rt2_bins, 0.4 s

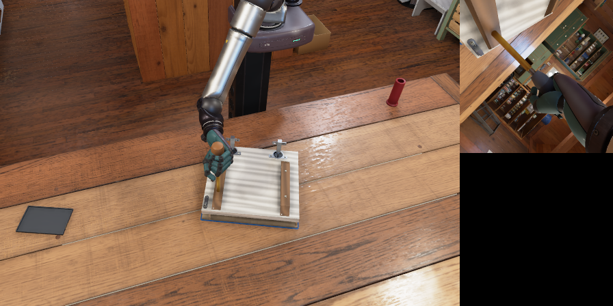R 670 -405 215, 70 -71 -7, 67 69 -27, 0, tips 35 63 103, 20 36 70, 6 35 71, -9 29 71, -21 27 71. Base. Camera 1365 -565 1087, -64 21 -74, 30 95 1

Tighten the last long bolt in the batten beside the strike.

0 128 128 133 129 130 129 255 128 128 128 128 128 128 128 128 128 128 128 128 128 128 128 128 128 128
